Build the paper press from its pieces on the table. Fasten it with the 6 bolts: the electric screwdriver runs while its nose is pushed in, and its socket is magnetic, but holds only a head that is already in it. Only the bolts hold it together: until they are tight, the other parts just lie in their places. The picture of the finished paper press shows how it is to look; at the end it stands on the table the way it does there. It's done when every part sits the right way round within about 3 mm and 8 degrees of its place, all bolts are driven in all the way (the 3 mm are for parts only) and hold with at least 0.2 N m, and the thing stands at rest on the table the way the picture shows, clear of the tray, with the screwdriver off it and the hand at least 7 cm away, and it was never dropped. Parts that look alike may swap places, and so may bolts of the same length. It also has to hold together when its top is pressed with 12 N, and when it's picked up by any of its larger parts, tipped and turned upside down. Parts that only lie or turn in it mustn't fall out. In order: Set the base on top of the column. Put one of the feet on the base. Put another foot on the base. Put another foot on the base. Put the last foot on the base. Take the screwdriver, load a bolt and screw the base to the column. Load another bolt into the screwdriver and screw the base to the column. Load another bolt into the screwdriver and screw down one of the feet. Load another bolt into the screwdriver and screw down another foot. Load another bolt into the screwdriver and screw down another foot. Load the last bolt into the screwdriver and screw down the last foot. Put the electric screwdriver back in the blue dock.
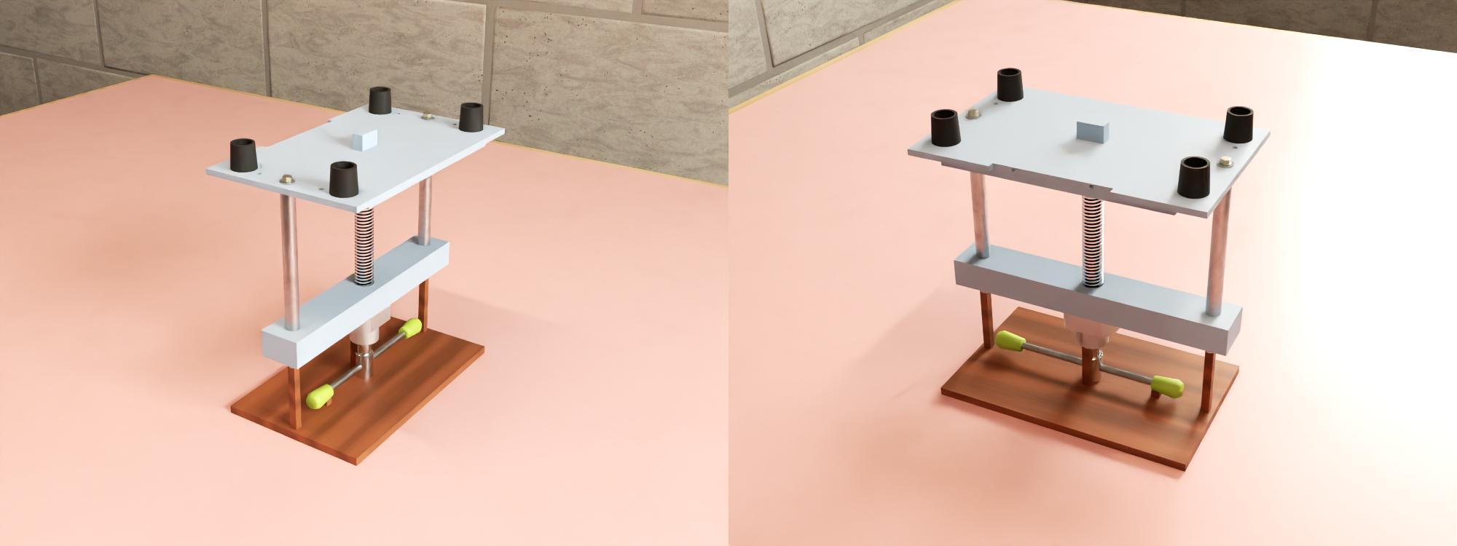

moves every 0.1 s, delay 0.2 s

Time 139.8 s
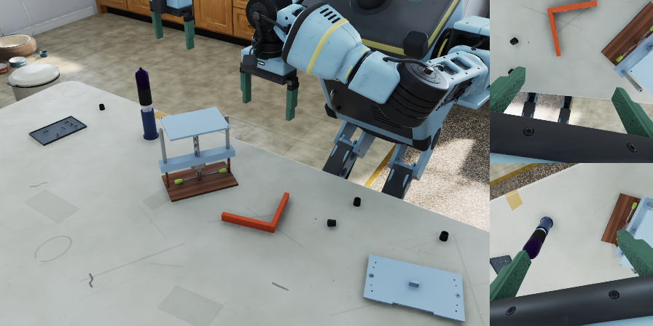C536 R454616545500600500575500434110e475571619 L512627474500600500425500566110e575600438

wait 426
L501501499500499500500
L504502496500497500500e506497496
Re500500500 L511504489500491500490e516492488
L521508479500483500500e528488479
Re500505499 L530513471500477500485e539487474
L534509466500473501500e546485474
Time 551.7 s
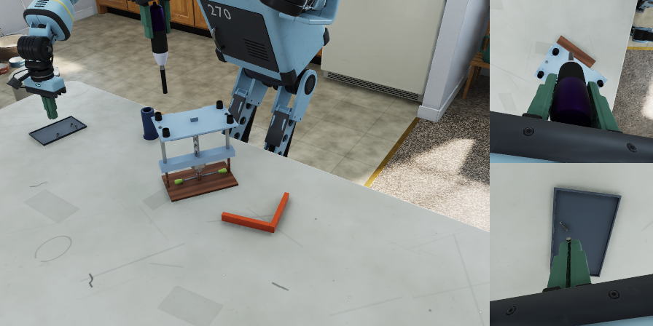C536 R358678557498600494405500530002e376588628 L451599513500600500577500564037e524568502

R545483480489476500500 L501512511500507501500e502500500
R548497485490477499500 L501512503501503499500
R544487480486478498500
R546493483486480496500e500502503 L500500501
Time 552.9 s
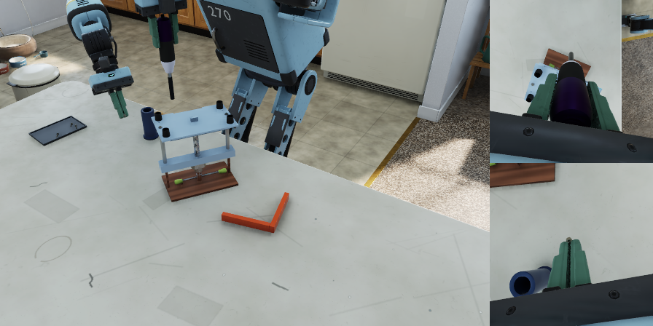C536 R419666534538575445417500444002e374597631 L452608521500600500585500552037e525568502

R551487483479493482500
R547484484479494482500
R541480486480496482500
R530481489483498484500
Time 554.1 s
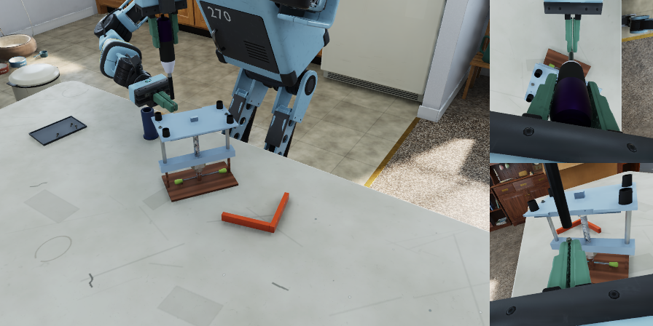C536 R453652521568515429428500431002e389640633 L452608521500600500585500552037e525568502

R500500500
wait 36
L501500501
L500502502
L500505502
L500510501
L501512500
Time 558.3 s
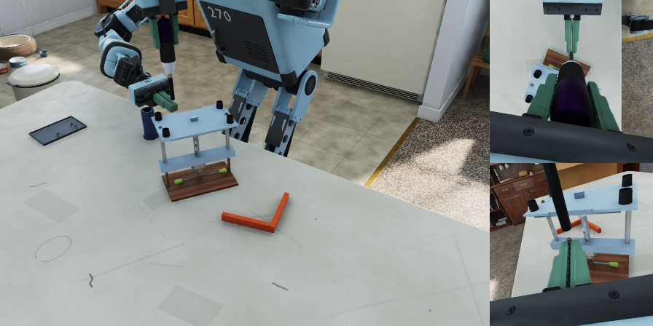C536 R453652521568515429428500431002e389640633 L452610522500600500585500552037e525568501

L501510499
R500498500 L500507499
hold
hold
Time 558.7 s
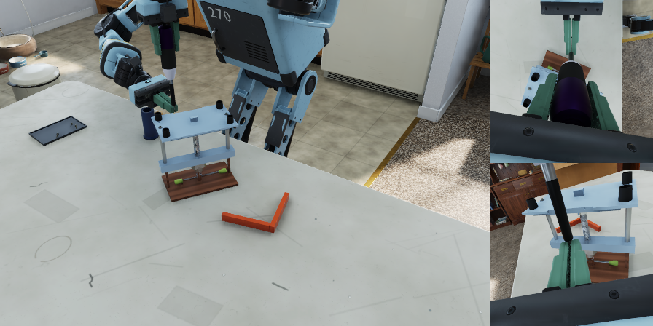C536 R453653521568516429428500431002e389640633 L452613522500600501585500552037e526571501

L500499500
L500497500
L500498500
hold
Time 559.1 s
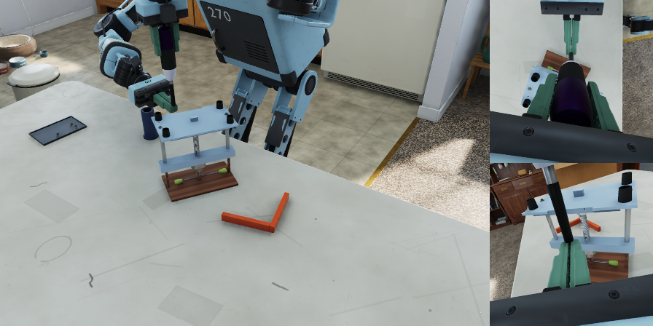C536 R453652521568516429428500431001e388640633 L452613522500600501585500552037e526570501

hold
hold
hold
hold
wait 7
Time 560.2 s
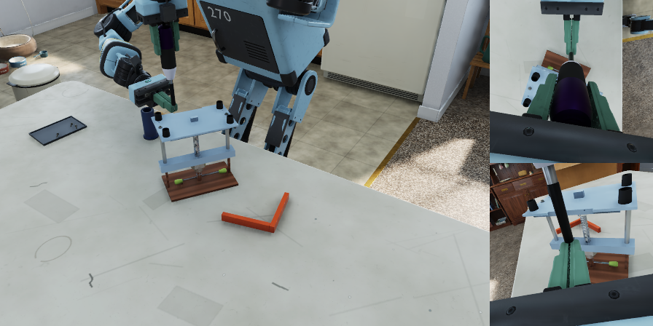C536 R453652521568515429428500431001e389640633 L452613522500600501585500552037e526570501

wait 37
R500499500500500500515
R500499500500500500512
hold
R500501501
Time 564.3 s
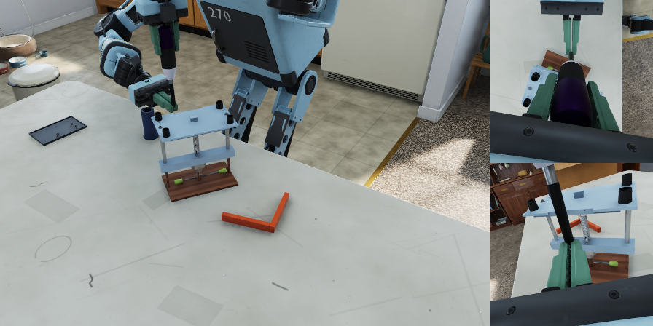C536 R453652521568515429428500431016e388640633 L452613522500600500585500552037e526570501

hold
R499501501 L500497500
R498500502 L500495500
R494498505501503500500 L500491499500499500500
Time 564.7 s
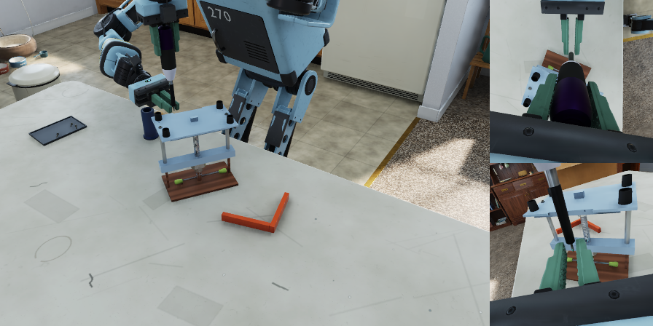C536 R453652521568515429428500431013e388640633 L452613522500600500585500552037e526570501

R491496507502507501505 L499487498500498500500
R491497506503508502500 L499487496500497500500
R493497505502507502500 L499491495500496500500
R499495503502506501497 L499494495500496500500
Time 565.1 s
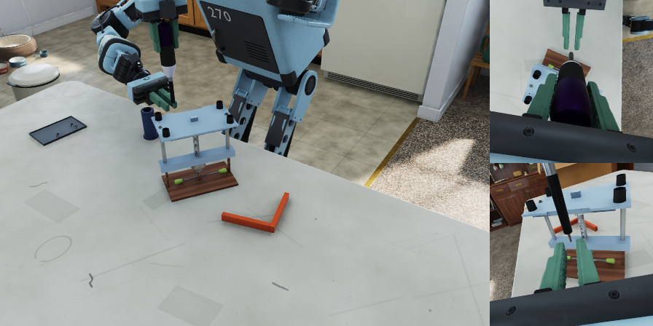C536 R450651524563518425423500436018e383632635 L452609521500600500584500554037e525569501

R500495503502506501500 L498494495500496500500
R493496504502507502500e491435480 L499493495500497500500
R490498505502508501500 L499493495500497500500
R491498505503508502500e501458487 L498493494500496500500
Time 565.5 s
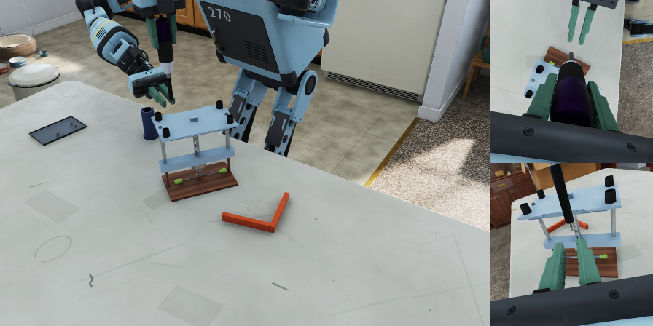C536 R449649525555521419417501444015e377608628 L451607519500600501581500559037e525568502

R489499507505513502500e506449482 L497493488500492500500
R482498508507520503500 L495490480500488500500
R478500511509524504505 L494489475500486500500
R475502514510527503500e511469488 L493491472499484500500
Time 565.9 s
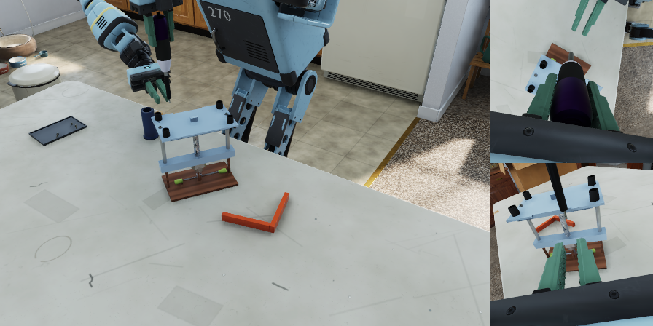C536 R443648528540526412409501459015e379587622 L450604514500600501575499566037e524566503

R473503515511530502500e505488494 L492493471499484501500
R474506516512530501500e503501496 L493496474500486501500e494497503
R475506516512530500500 L495498481500489500500
R476506515512530498500 L497499491
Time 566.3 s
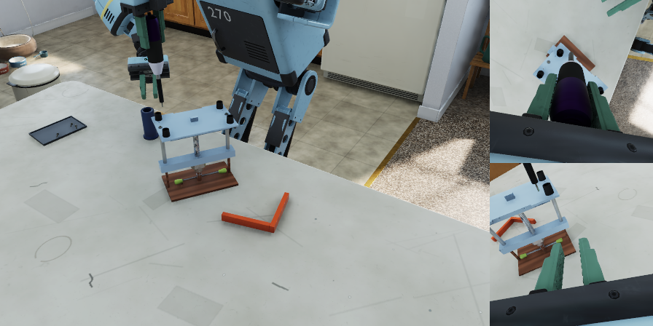C536 R432649534501541409400501500020e381580619 L447601502500600501558500582037e522566504

R476507515511530496500 L499501497500498500500
R476505514510531495500 L500498499
R477507513510531494500
R477508512509530493500
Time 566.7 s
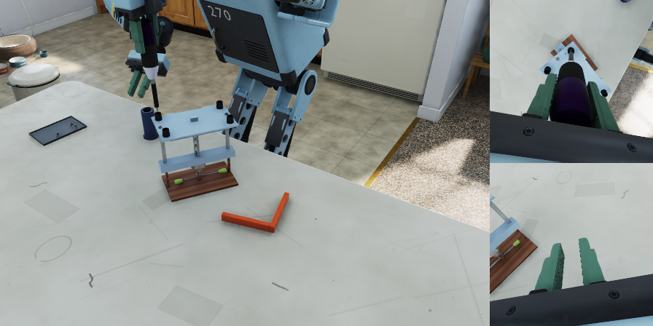C536 R420652541464556425410500543020e385579614 L446601498500600501551499586037e521565504

R477508512508530492505 L500499499
R477508513507530491500
R478508513507530491500
R477509512506530490500 L500498501
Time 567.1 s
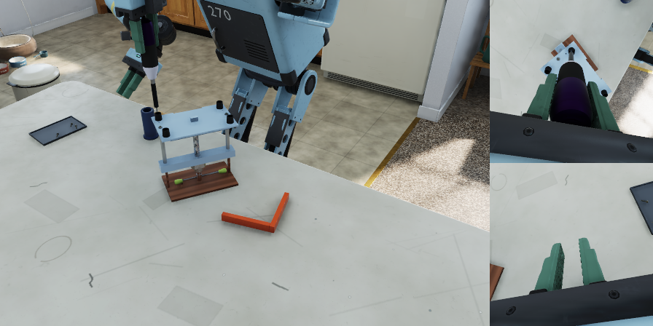C536 R410655546444569455438501579025e386582612 L446601498500600501551500586037e521566504

R477509511504530489500e497509502
R476509511502530489500
R476509511501530490500
R476510511500530489500
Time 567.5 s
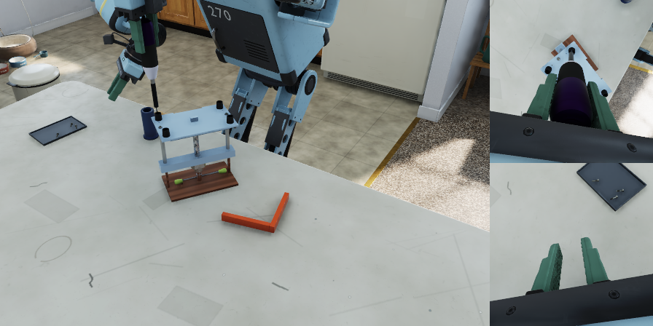C536 R400659552442581488479500598025e384586613 L446601498500600501551500586037e520566504

R476511510499530489500
R475512510498530489500
R475511510497529490500e492510513
R474511511495529490500
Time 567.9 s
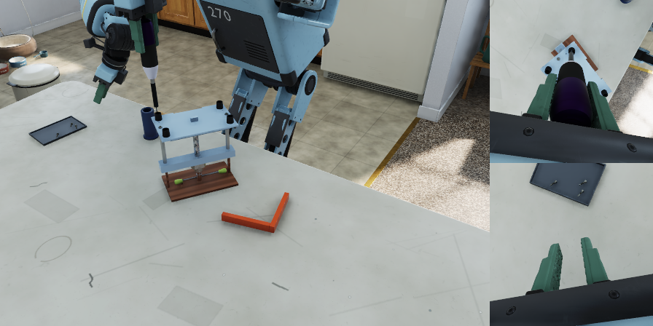C536 R389664556457589511525500597025e381593618 L446601498500600501551500586037e521566504

R474512511494530491500
R474513511493530492500
R474513509492530492500
R474513509491530493500e491509520
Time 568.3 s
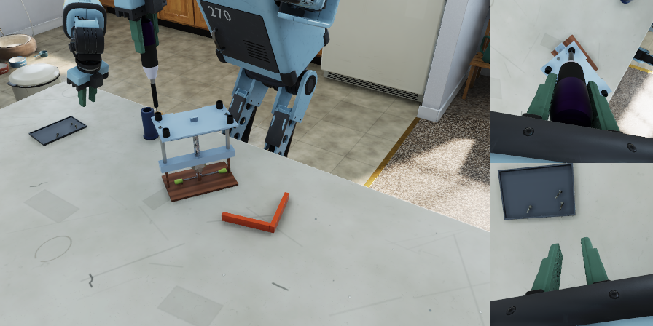C536 R378669561478596519565500576025e377598625 L446601498500600501551500586037e521566504

R475514509491529494500
R476516510490529496500
R478516509490528497500
R482516507491525498500
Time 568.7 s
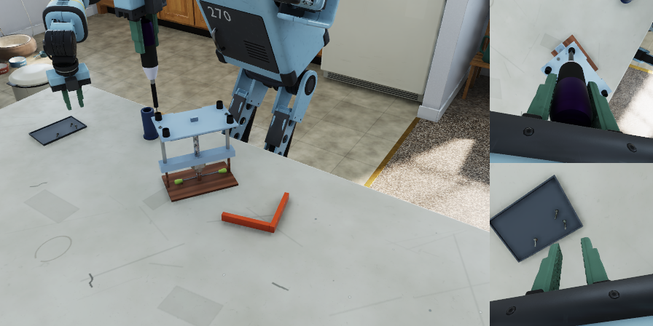C536 R367675565495599512592500539025e373603634 L446601498500600501551500586037e521566504

R488513505493519498500
R494508503496510499500
R498503501498503500500
R499501499499501501500
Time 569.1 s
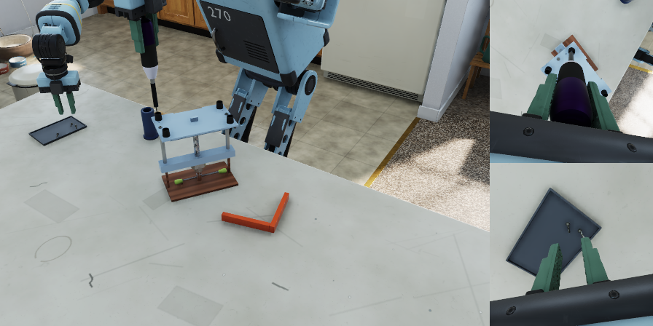C536 R360681568501600501600499507025e372606641 L446601498500600501551500586037e521566504

R499501500
hold
hold
hold
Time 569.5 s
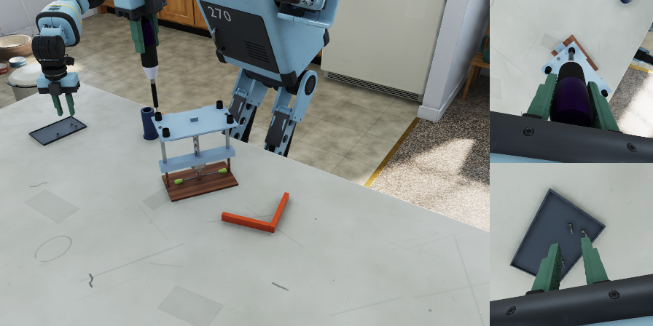C536 R360682568500600500600500505025e372607641 L446601498500600501551500586037e521566504

hold
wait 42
L500499500
L501502501
L501504501
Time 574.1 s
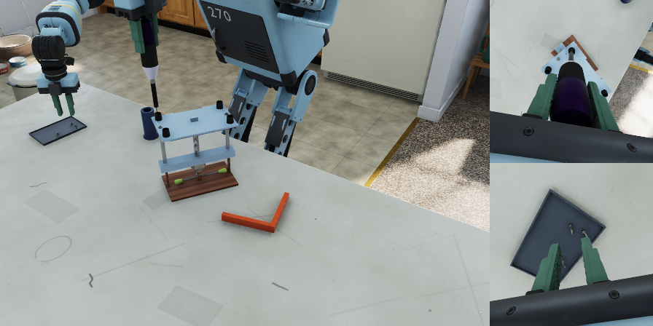C536 R360682568500600500600500505025e372607641 L446601498500600501551500586037e520566504

L501505501
L500506500
L500506500
L500506500
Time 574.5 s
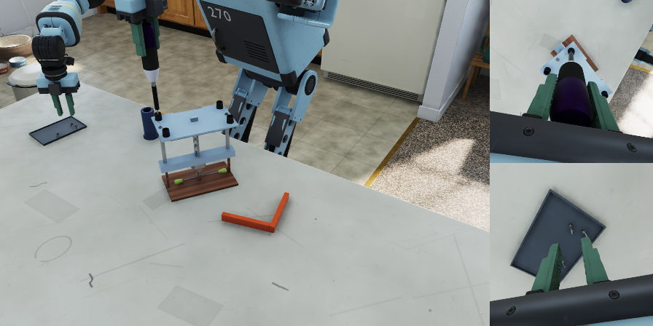C536 R360682568500600500600500505025e372607641 L446604498499600501551500586037e521567503

L501504500
hold
hold
L500502499500499499500
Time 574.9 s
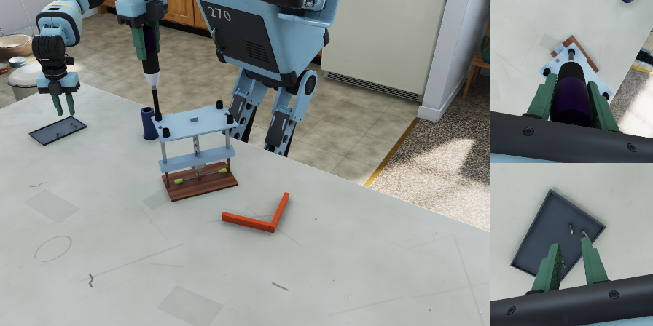C536 R360682568500600500600500505025e372607641 L446605498499600501551500586037e522568503

L500503500
L500504500
hold
L501504499
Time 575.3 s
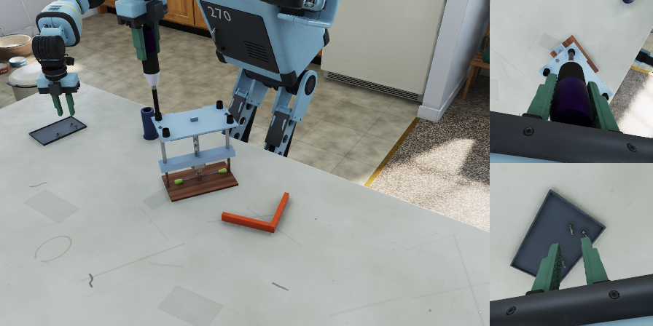C536 R360682568500600500600500505025e372607641 L446605498499600500550500587037e521568503

hold
hold
L500504500
hold
